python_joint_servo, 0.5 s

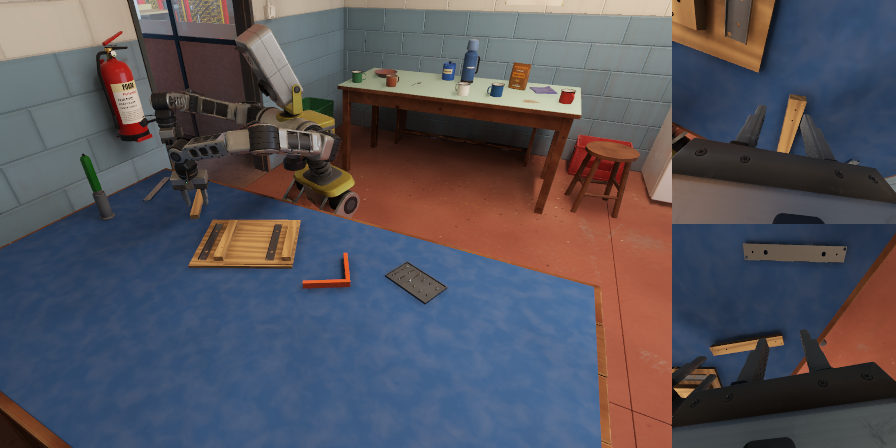R joints 105 52 -84 103 -76 105 84, 421 -230 153, 0 1 -100, -50 -87 -1, 45. L joints 113 12 -115 80 -52 71 111, 461 1 67, -11 -15 -98, 81 -58 0, 49. Torso joints 231. Base. Camera 873 1196 734, -56 -62 -55, -74 67 -1
right.servo_j([1.840, 0.903, -1.462, 1.806, -1.326, 1.836, 1.466])
right.gripper.move(0.045)
left.servo_j([1.978, 0.207, -2.011, 1.389, -0.915, 1.248, 1.933])
left.gripper.move(0.049)
torso.move(0.231)
base.move(0.000, 0.000, 0.000)

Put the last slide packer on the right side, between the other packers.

right.servo_j([1.841, 0.903, -1.462, 1.804, -1.324, 1.837, 1.466])
left.servo_j([1.954, 0.058, -1.983, 1.325, -0.851, 1.185, 2.048])
